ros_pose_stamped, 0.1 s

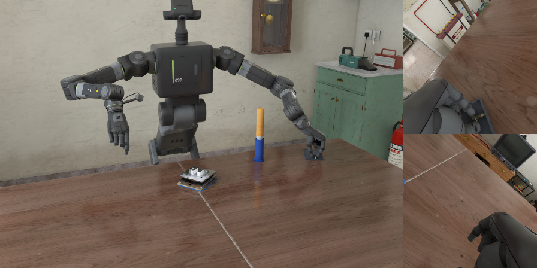R 500 -367 152, 0 1 -100, 100 2 0, 30, tips 16 16 124, 15 78 125, 6 44 74, -10 40 66, -22 39 59. L 526 463 18, 0 0 -100, -40 -91 0, 2, tips 15 -34 124, 16 -59 126, 6 -43 71, -10 -40 63, -21 -39 57. Base. Camera 1864 -495 671, -90 29 -33, 31 95 -2
right_pose: {position: {x: 0.4996, y: -0.3670, z: 0.1516}, orientation: {x: -0.699, y: -0.715, z: -0.003, w: 0.004}}
right_gripper: {position: 0.0302}
right_thumb: {thumb_x: 0.0156, thumb_y: 0.0156, thumb_z: 0.1242}
right_index: {index_x: 0.0153, index_y: 0.0778, index_z: 0.1251}
right_middle: {middle_x: 0.0063, middle_y: 0.0438, middle_z: 0.0740}
right_ring: {ring_x: -0.0098, ring_y: 0.0405, ring_z: 0.0656}
right_little: {little_x: -0.0216, little_y: 0.0393, little_z: 0.0590}
left_pose: {position: {x: 0.5264, y: 0.4627, z: 0.0180}, orientation: {x: -0.978, y: 0.207, z: 0.001, w: 0.002}}
left_gripper: {position: 0.0018}
left_thumb: {thumb_x: 0.0147, thumb_y: -0.0343, thumb_z: 0.1244}
left_index: {index_x: 0.0157, index_y: -0.0589, index_z: 0.1255}
left_middle: {middle_x: 0.0063, middle_y: -0.0434, middle_z: 0.0706}
left_ring: {ring_x: -0.0097, ring_y: -0.0403, ring_z: 0.0628}
left_little: {little_x: -0.0212, little_y: -0.0392, little_z: 0.0567}
base: {forward: 0.0000, left: 0.0000, turn_left: 0.000}

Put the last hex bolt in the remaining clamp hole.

right_pose: {position: {x: 0.4999, y: -0.3670, z: 0.1515}, orientation: {x: -0.699, y: -0.715, z: -0.003, w: 0.005}}
right_gripper: {position: 0.0303}
right_thumb: {thumb_x: 0.0153, thumb_y: 0.0153, thumb_z: 0.1242}
right_index: {index_x: 0.0150, index_y: 0.0780, index_z: 0.1252}
right_middle: {middle_x: 0.0063, middle_y: 0.0440, middle_z: 0.0736}
right_ring: {ring_x: -0.0096, ring_y: 0.0406, ring_z: 0.0650}
right_little: {little_x: -0.0215, little_y: 0.0397, little_z: 0.0593}
left_pose: {position: {x: 0.5268, y: 0.4616, z: 0.0221}, orientation: {x: -0.978, y: 0.208, z: 0.002, w: 0.000}}
left_gripper: {position: 0.0000}
left_thumb: {thumb_x: 0.0157, thumb_y: -0.0366, thumb_z: 0.1231}
left_index: {index_x: 0.0166, index_y: -0.0553, index_z: 0.1246}
left_middle: {middle_x: 0.0062, middle_y: -0.0431, middle_z: 0.0708}
left_ring: {ring_x: -0.0097, ring_y: -0.0403, ring_z: 0.0627}
left_little: {little_x: -0.0211, little_y: -0.0392, little_z: 0.0566}
base: {forward: 0.0000, left: -0.0001, turn_left: 0.000}
